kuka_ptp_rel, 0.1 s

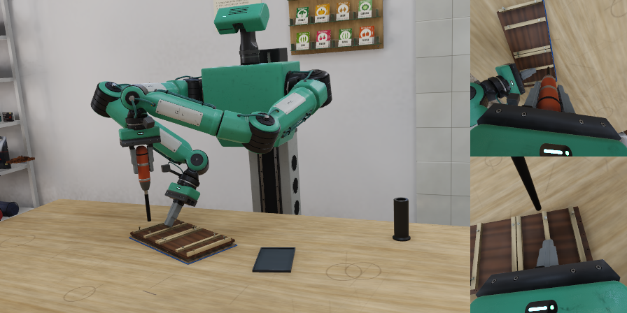R joints 96 15 -127 112 -131 80 135, 556 -92 42, 56 -26 -79, -41 -91 1, 0. L joints 76 -6 -60 68 64 -112 110, 625 -114 230, -1 -1 -100, 70 -71 0, 34. Torso joints 596. Base. Camera 1799 758 528, -88 -43 -19, -42 90 -8

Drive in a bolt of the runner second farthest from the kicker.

R: PTP_REL {A1 -0.12, A2 0.01, A3 -0.05, A4 -0.11, A5 -0.12, A6 -0.06, A7 -0.01}
L: PTP_REL {A1 -0.01, A2 -0.05, A3 0.03, A4 0.03, A5 -0.02, A6 -0.04, A7 0.06}
L: GRIP(0.2)
